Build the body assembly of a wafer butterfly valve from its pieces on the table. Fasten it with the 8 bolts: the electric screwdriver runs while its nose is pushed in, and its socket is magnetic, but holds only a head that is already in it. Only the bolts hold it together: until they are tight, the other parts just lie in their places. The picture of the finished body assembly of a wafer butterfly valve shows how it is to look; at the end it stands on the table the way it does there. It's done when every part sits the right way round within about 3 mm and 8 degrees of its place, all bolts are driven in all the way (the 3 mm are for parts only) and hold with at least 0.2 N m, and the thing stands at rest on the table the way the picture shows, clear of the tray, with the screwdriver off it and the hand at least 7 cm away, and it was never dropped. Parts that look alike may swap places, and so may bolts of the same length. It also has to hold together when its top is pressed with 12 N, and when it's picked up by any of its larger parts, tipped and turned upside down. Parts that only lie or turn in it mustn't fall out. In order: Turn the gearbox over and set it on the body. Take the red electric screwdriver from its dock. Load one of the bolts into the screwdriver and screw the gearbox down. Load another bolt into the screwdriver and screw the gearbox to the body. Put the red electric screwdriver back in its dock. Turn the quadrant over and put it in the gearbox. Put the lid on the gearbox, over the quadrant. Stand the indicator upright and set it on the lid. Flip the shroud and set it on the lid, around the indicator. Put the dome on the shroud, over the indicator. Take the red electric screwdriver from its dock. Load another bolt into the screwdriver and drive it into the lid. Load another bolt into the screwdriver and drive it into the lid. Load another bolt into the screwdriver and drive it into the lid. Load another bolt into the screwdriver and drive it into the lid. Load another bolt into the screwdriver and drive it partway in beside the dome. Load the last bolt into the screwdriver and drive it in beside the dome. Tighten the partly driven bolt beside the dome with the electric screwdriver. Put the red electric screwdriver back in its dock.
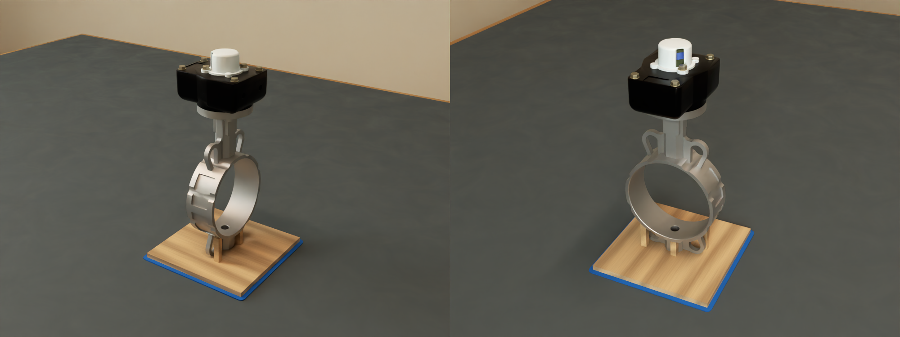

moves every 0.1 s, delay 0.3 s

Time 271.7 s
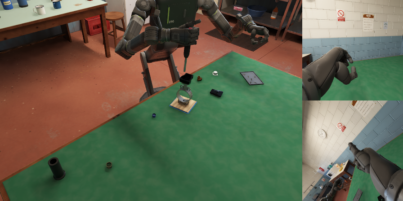C539 R556597502589496546545488412000t566595580i522543572m505539568r488537568l471546574e463649552 L654636546487558420438559552004t518467607i518439608m506456574r490460566l479461559e650673659

L504496504500499498500
hold
hold
hold
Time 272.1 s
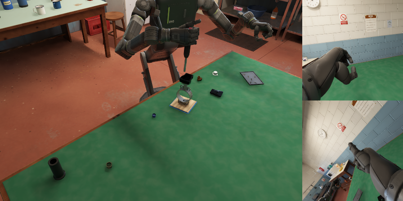C539 R556597502589496546545488412000t566595580i522543572m505539568r488537568l471546574e463649552 L660633549496560420440562550004t518467607i518439608m506456574r490460566l479461559e652670662

hold
B501498500
B503494500
B505489500
B508482500
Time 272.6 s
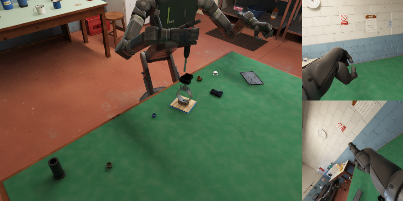C539 R556597502589496546545488412000t566595580i522543572m505539568r488537568l471546574e463649552 L660633549496560420440563550004t518467607i518439608m506456574r490460566l479461559e652670662

B510476500
B513471500
B515466500
B518461500
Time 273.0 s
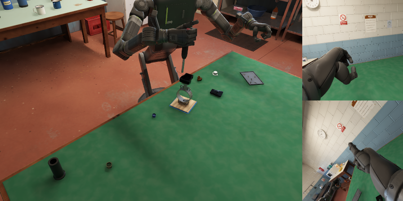C539 R552597498589496546545488412000t566595580i522543572m505539568r488537568l471546574e459649548 L656633545496560420440563549004t518467607i518439608m506456574r490460566l479461559e649670658

B520455500
B522451500
B523447500
L498498500 B525445500
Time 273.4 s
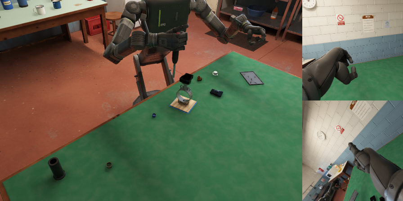C539 R540597486589496546545488412000t566595580i522543572m505539568r488537568l471546574e448649538 L643633534496560420440563549004t518467607i518439608m506456574r490460566l479461559e637670648

B527441500
B527439500
B528436500
B529434501
